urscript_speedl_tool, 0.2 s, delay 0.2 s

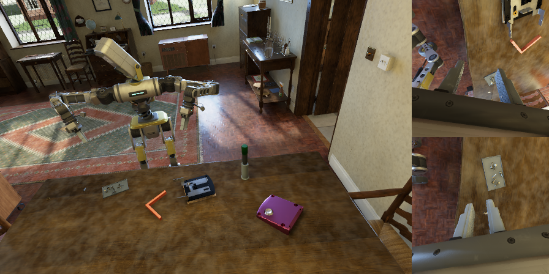R -792 705 1101, 36 90 -22, 35 -35 -87, 22. L -207 706 1151, -32 91 -28, -21 -35 -91, 55. Base. Camera 987, -6 57 82, 99 11 0

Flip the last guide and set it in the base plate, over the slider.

speedl(in_tool([0.012, 0.023, 0.012, 0.01, 0.02, -0.05]), a=5) # right
rq_move(204) # right
speedl(in_tool([0.012, -0.025, -0.015, -0.01, 0.03, -0.09]), a=5) # left
rq_move(128) # left
set_base([0.238, -0.014, -0.46])
